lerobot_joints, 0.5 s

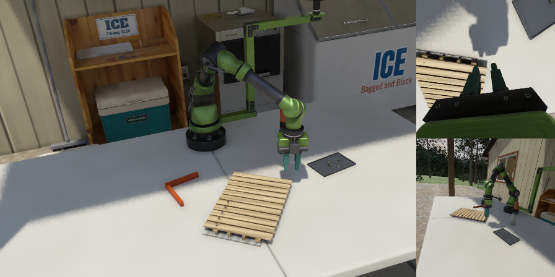R joints 5 40 42 94 -49 69 45, 411 191 836, -2 -1 -100, 30 95 -1, 26. Camera 1477 -346 1622, -85 20 -49, 27 96 -8
{"j1.pos": 4.6, "j2.pos": 40.2, "j3.pos": 41.6, "j4.pos": 93.8, "j5.pos": -48.6, "j6.pos": 69.0, "j7.pos": 44.9, "grip.pos": 28}

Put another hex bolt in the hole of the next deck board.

{"j1.pos": -9.6, "j2.pos": 51.3, "j3.pos": 44.3, "j4.pos": 78.8, "j5.pos": -57.8, "j6.pos": 86.0, "j7.pos": 5.7, "grip.pos": 28}
